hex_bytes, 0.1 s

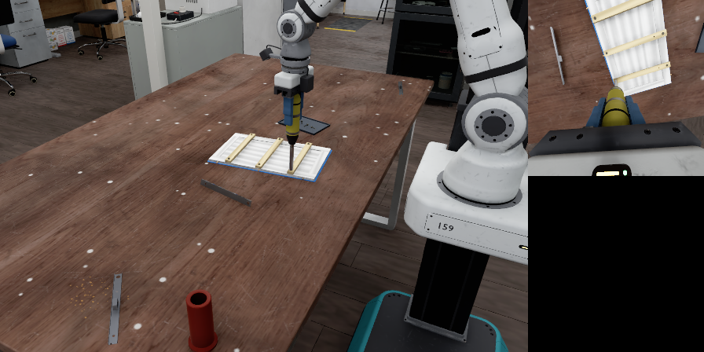R 72 435 1029, 0 100 0, 56 0 83, 34. Base. Camera 603, 0 51 86, 100 0 0

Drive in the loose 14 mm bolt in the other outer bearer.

800800800800800800FCB800800800
